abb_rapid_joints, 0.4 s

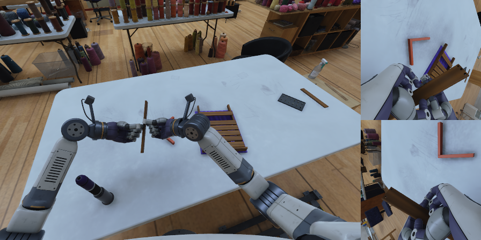R joints 24 12 -41 109 43 -57 130, 504 123 235, 10 99 6, 50 0 -87, 15, tips 17 26 107, 17 67 108, 6 45 63, -10 43 56, -21 42 51. L joints 10 32 -9 112 79 -72 98, 489 113 226, -1 -100 0, -50 0 87, 15, tips 17 -25 107, 17 -66 107, 6 -45 62, -10 -43 56, -22 -42 51. Torso joints 736. Base. Head -3 49. Camera 128 -4 684, 65 -3 -76, -5 -100 0
T_ROB_R: MoveAbsJ [24.1,12.2,-41.0,108.5,43.3,-57.2,129.8], vmax, fine, tool0;
T_ROB_R: g_MoveTo 15.1;
T_ROB_R: Set_thumb [17.0,25.9,106.6];
T_ROB_R: Set_index [17.2,66.6,107.8];
T_ROB_R: Set_middle [6.3,45.4,62.6];
T_ROB_R: Set_ring [-9.9,42.8,55.8];
T_ROB_R: Set_little [-21.4,41.6,50.7];
T_ROB_L: MoveAbsJ [10.0,32.1,-8.9,112.5,78.6,-72.4,97.8], vmax, fine, tool0;
T_ROB_L: g_MoveTo 15.2;
T_ROB_L: Set_thumb [16.6,-25.5,107.3];
T_ROB_L: Set_index [17.3,-66.4,107.5];
T_ROB_L: Set_middle [6.3,-45.0,62.4];
T_ROB_L: Set_ring [-10.0,-42.9,55.9];
T_ROB_L: Set_little [-21.6,-41.7,51.0];
Set_torso [736.2];
Set_base [0.0,0.0,0.0];
Set_head [-2.7,49.4];

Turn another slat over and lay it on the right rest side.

T_ROB_R: MoveAbsJ [24.1,12.2,-41.0,108.5,43.4,-57.2,129.8], vmax, fine, tool0;
T_ROB_R: g_MoveTo 0.5;
T_ROB_R: Set_thumb [17.7,32.9,103.7];
T_ROB_R: Set_index [19.1,57.0,103.7];
T_ROB_R: Set_middle [6.3,45.3,62.8];
T_ROB_R: Set_ring [-10.0,42.4,55.9];
T_ROB_R: Set_little [-21.1,41.6,50.7];
T_ROB_L: MoveAbsJ [10.1,32.1,-8.9,112.4,78.6,-72.3,97.7], vmax, fine, tool0;
T_ROB_L: g_MoveTo 22.4;
T_ROB_L: Set_thumb [16.4,-20.7,107.1];
T_ROB_L: Set_index [16.4,-71.5,107.3];
T_ROB_L: Set_middle [6.3,-44.0,65.4];
T_ROB_L: Set_ring [-10.0,-41.9,57.9];
T_ROB_L: Set_little [-20.9,-41.3,51.6];
Set_base [0.0,-0.1,0.0];
